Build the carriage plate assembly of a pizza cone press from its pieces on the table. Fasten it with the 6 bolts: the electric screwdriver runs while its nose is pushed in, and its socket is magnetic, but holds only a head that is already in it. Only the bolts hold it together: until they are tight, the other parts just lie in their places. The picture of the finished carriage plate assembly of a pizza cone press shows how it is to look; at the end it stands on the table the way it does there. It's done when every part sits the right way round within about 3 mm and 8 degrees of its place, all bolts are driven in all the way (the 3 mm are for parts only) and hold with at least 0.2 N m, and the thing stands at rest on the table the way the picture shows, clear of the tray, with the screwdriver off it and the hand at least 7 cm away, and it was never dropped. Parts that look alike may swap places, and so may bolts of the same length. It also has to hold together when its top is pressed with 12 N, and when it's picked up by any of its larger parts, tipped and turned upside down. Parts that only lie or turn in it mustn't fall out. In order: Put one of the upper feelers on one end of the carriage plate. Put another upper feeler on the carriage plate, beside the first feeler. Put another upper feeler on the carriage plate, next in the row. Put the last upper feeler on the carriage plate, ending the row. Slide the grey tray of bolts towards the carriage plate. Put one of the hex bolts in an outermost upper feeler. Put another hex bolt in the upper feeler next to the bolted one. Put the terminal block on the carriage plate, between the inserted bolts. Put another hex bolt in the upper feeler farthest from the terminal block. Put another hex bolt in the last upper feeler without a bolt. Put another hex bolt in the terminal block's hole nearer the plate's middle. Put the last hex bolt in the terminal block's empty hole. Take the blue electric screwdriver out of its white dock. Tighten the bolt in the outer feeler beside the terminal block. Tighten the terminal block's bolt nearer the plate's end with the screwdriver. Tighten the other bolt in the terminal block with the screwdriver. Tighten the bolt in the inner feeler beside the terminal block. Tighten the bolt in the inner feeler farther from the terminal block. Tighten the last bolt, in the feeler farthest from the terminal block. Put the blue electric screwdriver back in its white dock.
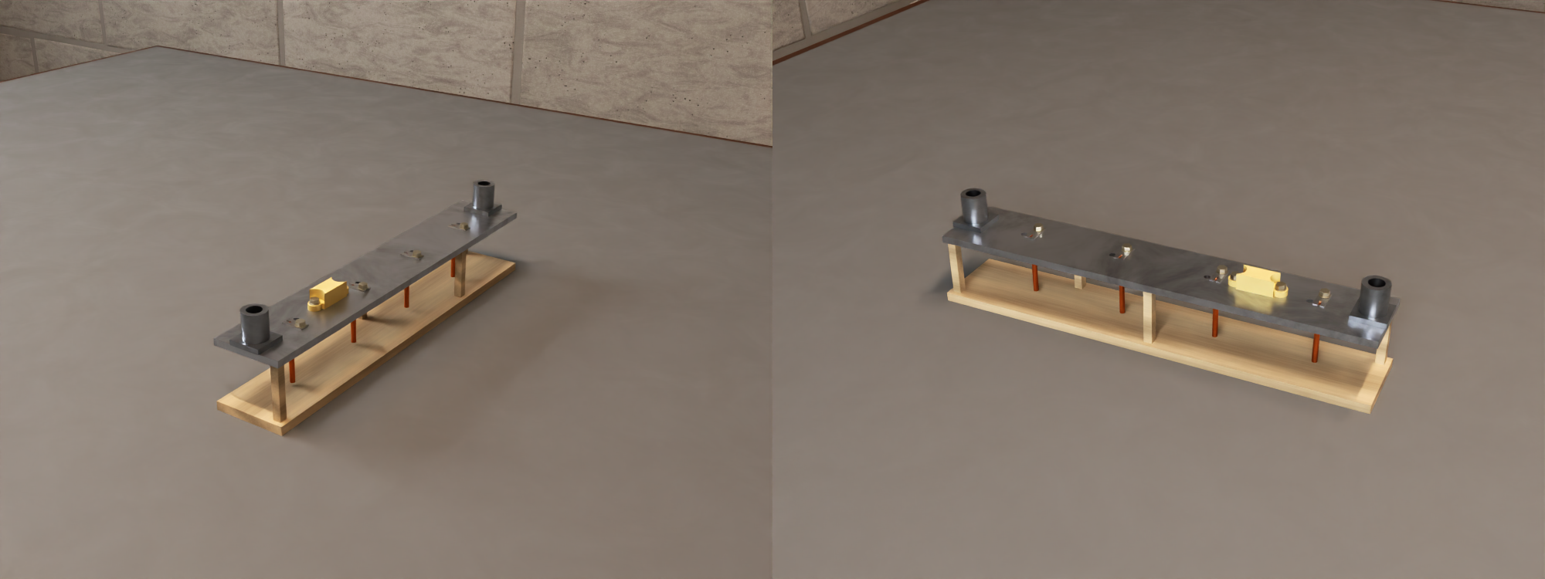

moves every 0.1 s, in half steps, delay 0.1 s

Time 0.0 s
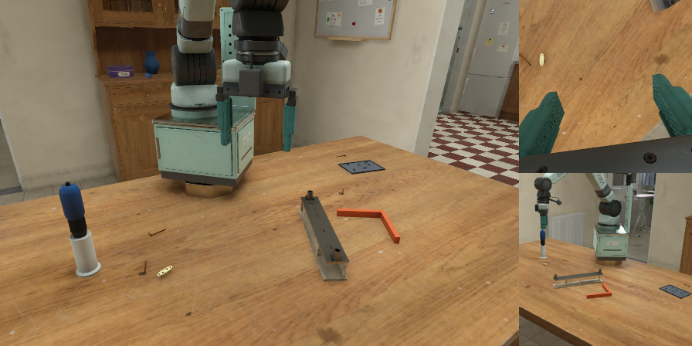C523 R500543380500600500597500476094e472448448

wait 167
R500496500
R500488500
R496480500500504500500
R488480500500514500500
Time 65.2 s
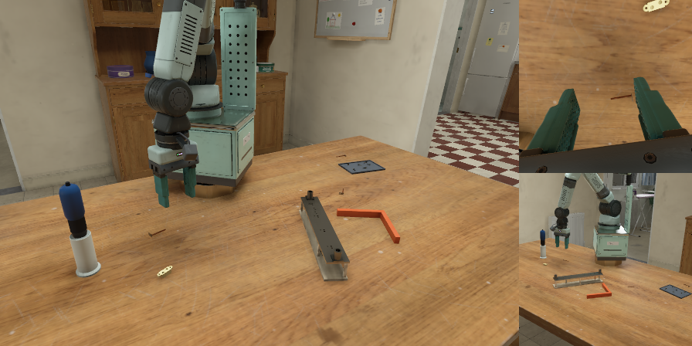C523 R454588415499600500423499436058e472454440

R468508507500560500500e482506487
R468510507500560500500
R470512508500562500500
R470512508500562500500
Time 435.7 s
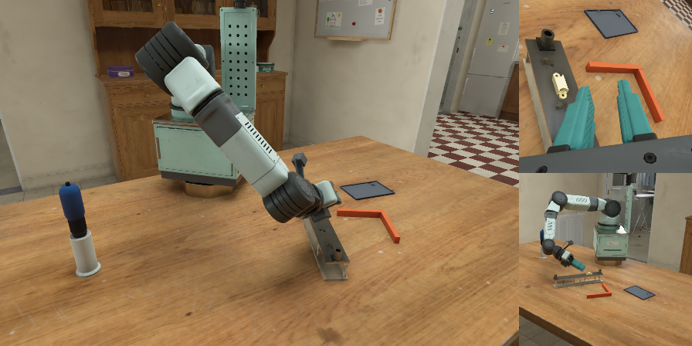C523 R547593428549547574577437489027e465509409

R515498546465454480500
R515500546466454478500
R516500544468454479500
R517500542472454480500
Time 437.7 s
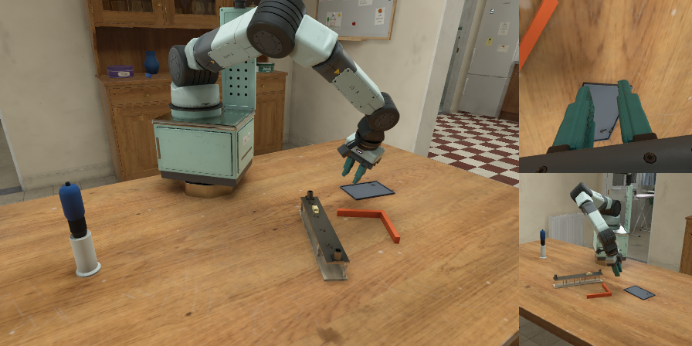C523 R572596470490593535423471556027e513496434

R536510534487446483500
R539510536487444483500
R542510536488444484500
R544512537488444484500
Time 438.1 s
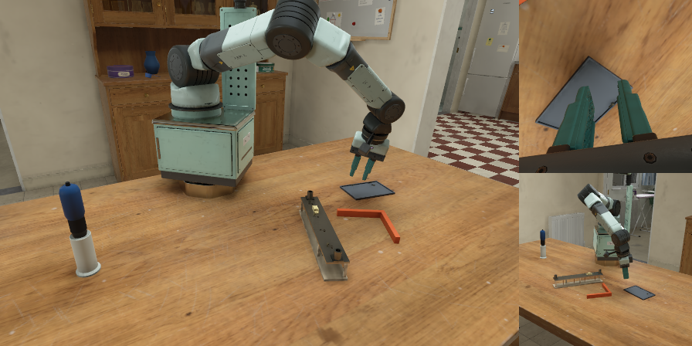C523 R580598477490597522404485522027e522498442

R545512538487444486500
R545514538487446486500
R547516538489448487500
R545516538488450489500
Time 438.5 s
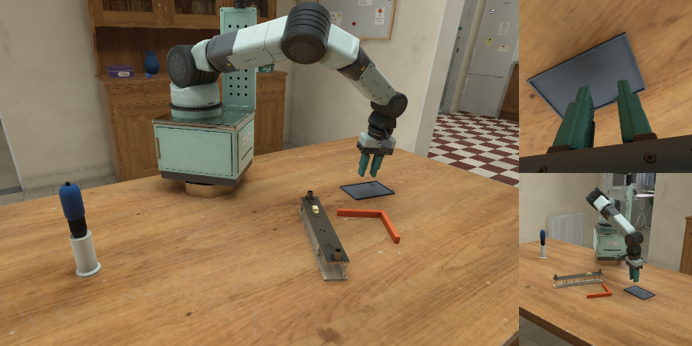C523 R589601485494599510402496482027e530501452

R542518536490456490500
R541522533492462491500
R535524527492472493500
R528528523495480497500
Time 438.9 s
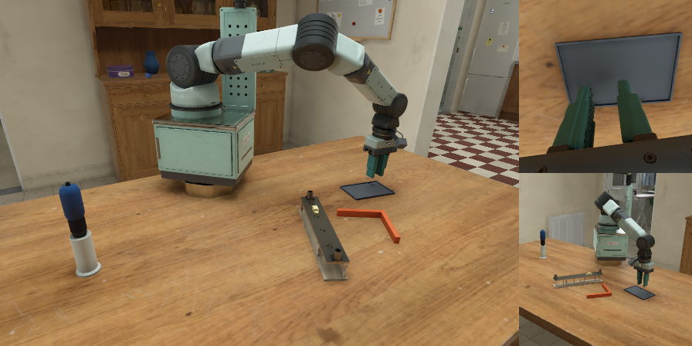C523 R598606493499600502412500453027e536507462

R518528513
R510524506499498497500e506526506
R503516502
R500506500
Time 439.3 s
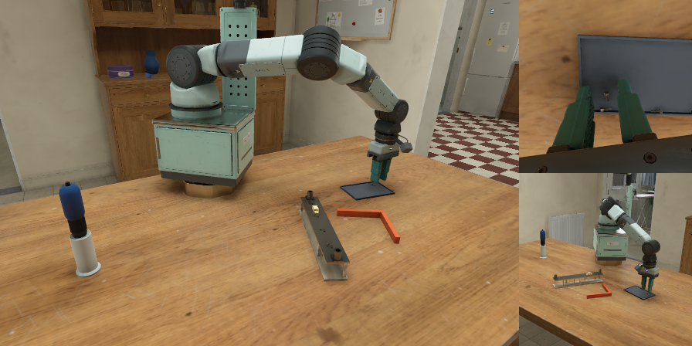C523 R602611495500600500415500448027e538512464

R500502500500500500500
hold
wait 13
R500500500500500500486
R500504500
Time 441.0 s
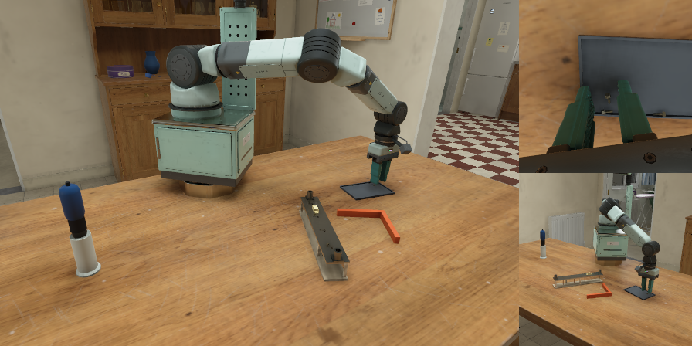C523 R602611495500600500415500448027e538512464

R500508500
R500510500500502500500
R498508499
R497508501
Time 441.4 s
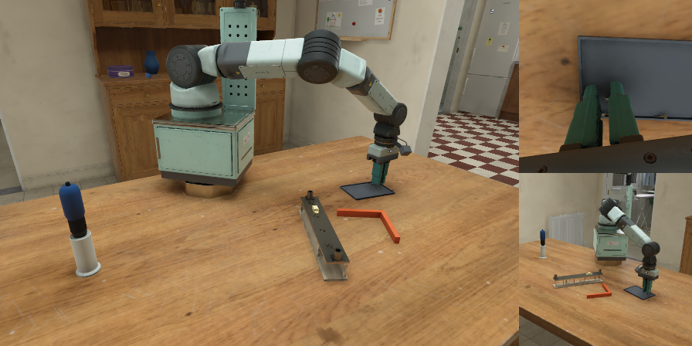C523 R602613495500600500414500448013e538513464

R499508502
R500508500
R501508498
R500510500
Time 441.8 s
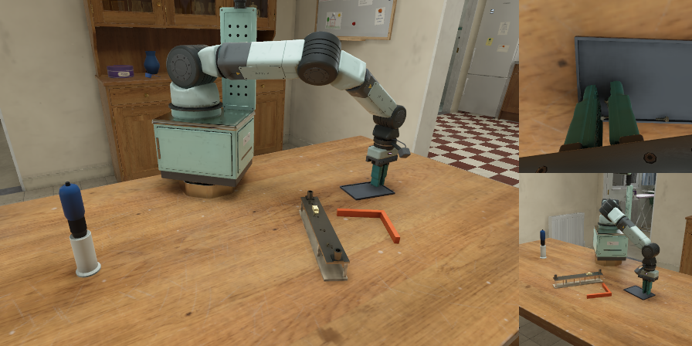C523 R602615495500600500414500448013e539514464

R501510503
R500506500
R500504500
R500506500
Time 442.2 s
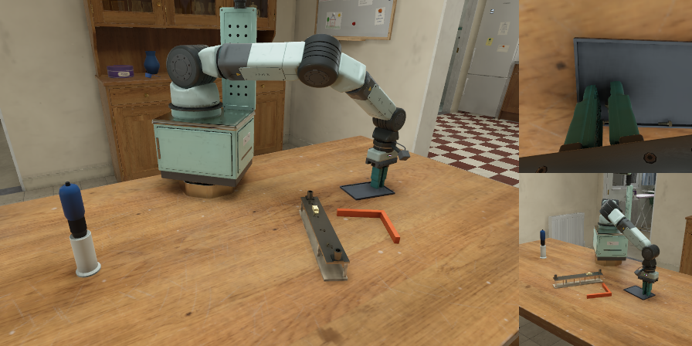C523 R602616495500600500414500448013e539515465

R500506500
R500506500
R500500500
hold
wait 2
